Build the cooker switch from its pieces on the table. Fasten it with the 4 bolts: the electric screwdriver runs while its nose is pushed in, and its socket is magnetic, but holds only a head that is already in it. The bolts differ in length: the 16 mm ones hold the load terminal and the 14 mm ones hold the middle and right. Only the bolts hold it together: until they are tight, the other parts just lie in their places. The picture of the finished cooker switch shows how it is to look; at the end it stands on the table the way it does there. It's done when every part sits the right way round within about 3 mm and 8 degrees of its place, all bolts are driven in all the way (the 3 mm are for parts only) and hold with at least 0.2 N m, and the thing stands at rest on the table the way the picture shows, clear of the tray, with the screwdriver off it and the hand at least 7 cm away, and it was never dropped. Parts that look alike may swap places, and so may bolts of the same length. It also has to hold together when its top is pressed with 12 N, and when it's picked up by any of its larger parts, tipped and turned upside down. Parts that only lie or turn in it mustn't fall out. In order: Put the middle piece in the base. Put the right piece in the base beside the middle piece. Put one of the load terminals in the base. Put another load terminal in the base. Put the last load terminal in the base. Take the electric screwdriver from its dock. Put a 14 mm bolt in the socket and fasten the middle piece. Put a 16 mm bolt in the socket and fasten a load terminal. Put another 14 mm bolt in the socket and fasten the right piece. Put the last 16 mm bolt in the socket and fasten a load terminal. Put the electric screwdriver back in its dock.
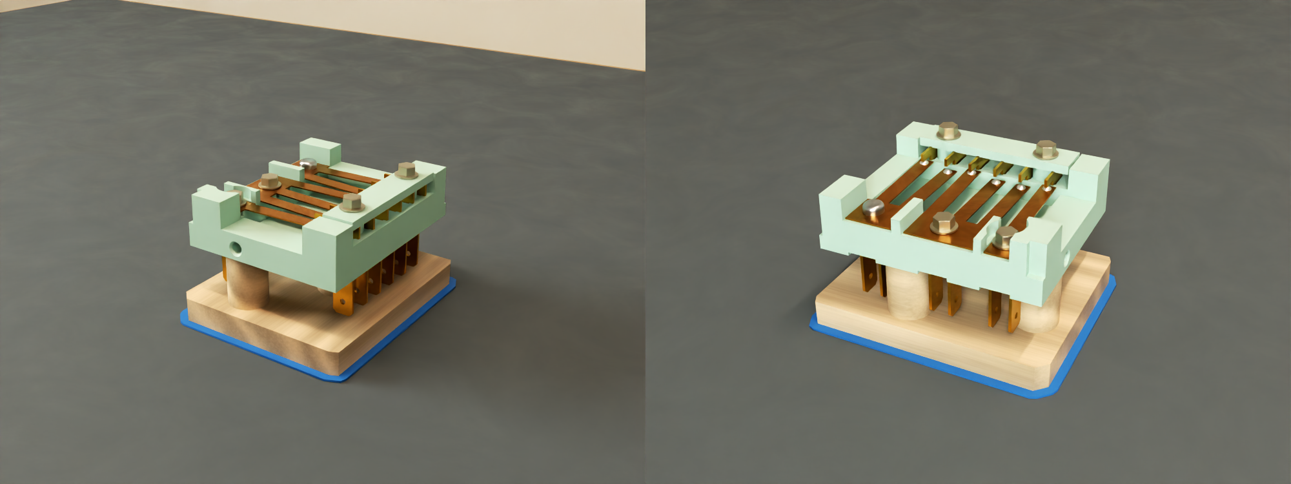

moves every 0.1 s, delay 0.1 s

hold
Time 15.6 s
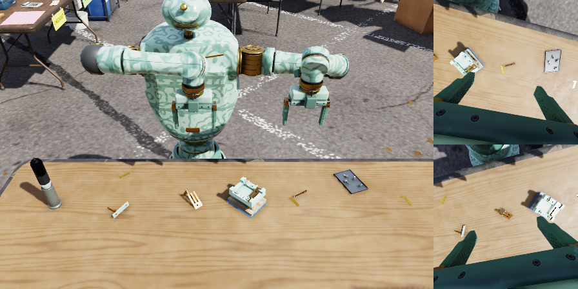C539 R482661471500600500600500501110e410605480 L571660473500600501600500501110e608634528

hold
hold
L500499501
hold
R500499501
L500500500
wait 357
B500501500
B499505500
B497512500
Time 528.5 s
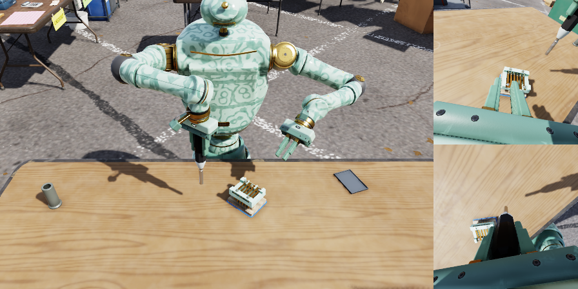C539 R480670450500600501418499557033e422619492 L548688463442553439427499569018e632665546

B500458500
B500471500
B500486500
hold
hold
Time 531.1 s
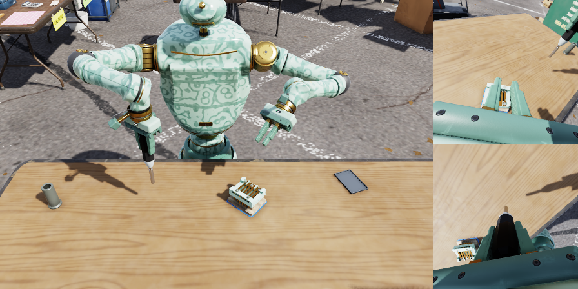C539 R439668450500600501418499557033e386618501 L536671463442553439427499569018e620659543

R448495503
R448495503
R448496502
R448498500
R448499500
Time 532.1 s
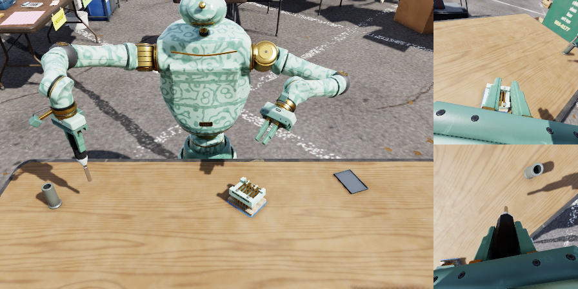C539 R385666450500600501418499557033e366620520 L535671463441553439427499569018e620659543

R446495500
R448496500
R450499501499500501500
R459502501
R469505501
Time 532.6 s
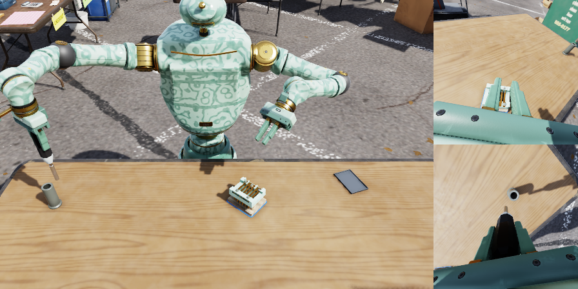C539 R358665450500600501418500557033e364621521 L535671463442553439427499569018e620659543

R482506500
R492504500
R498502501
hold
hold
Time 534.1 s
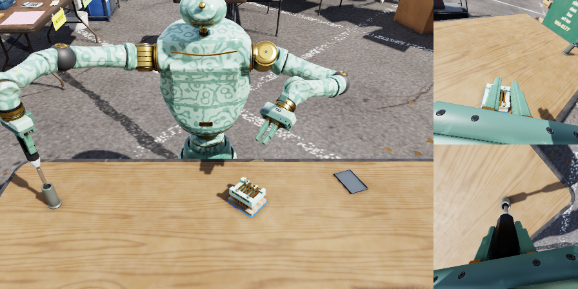C539 R351669450499600500418499557033e364623521 L535670463442553439427499569018e620659543

R502525499500500499500
R502529499
R501530500
R501528501
R500525501
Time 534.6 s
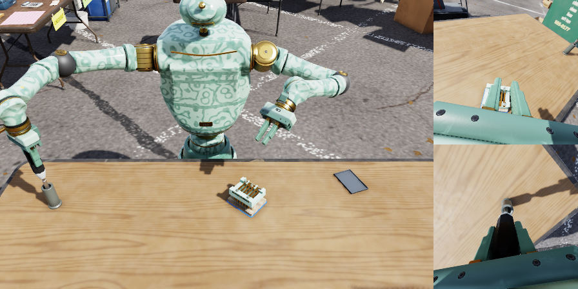C539 R352684449500600501418500557033e362630521 L535671463442553439427499569018e620659543

R500520502
R501515502
R501509502
R500505501
R499504501
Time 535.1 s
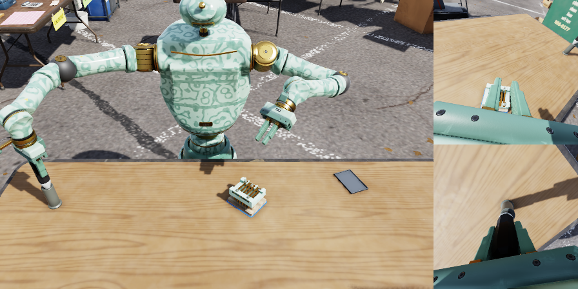C539 R352693449501600500418501557033e362634521 L536670463442553439427499569018e620659543

hold
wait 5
R498505501
R498506502
R498507502
R499499500
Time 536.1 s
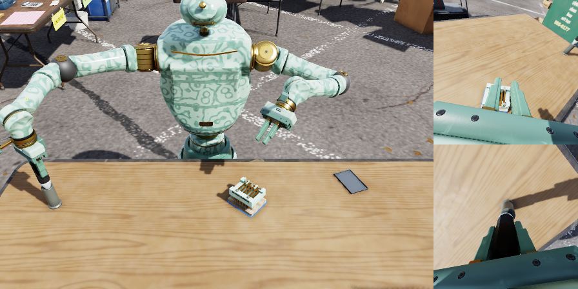C539 R352693449500600499418501557033e362634521 L536670463441553439427499569018e620659543

hold
hold
hold
hold
hold
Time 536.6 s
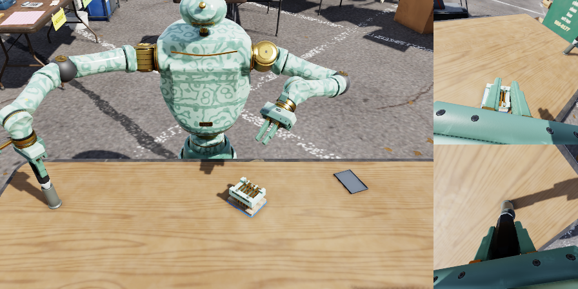C539 R352693449500600500418500557033e362633521 L535670463442553439427499569018e620659543

hold
hold
R500500502500500500517
hold
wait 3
R500495501
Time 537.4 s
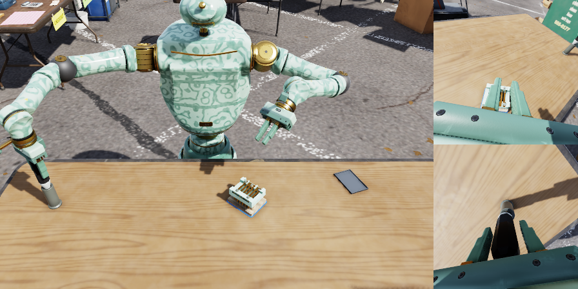C539 R352693449500600500418500557050e362634521 L535671463442553439427499569018e620659543

R500488501500500501505
R500479500
R499470499500500500503
R499464500
R500461501
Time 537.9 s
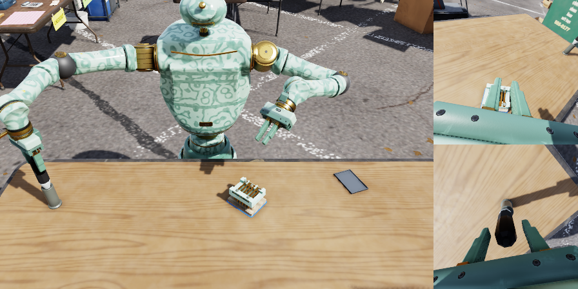C539 R351681449500600500418500557058e362629521 L535671463442553439427499569018e620659543

R501461501
R501464501
R500473501
R500483501500500500505
R500492501
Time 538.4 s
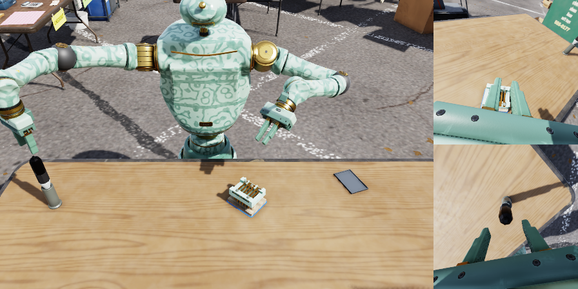C539 R352665449500600500418500558062e365621520 L536671463442553439427499569018e620659543

hold
R500499501501500500497
hold
R500500500500500500500
hold
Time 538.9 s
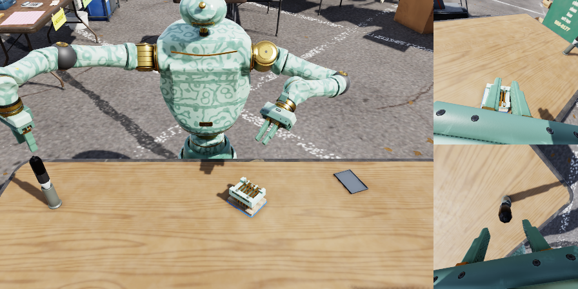C539 R352664449500600501418500557060e366621520 L535671463442553439427499569018e620659543

hold
hold
hold
hold
hold
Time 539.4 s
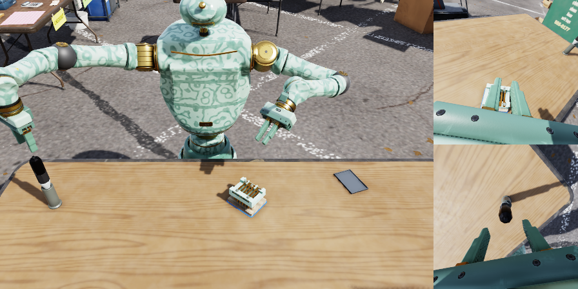C539 R352664449500600500418500557060e366621520 L535670463442553439427499569018e620659543

hold
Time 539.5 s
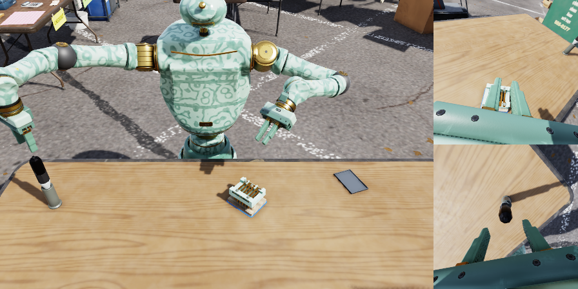C539 R352664449500600500418500557060e366621520 L535670463442553439427499569018e620659543

hold
R500499501
done
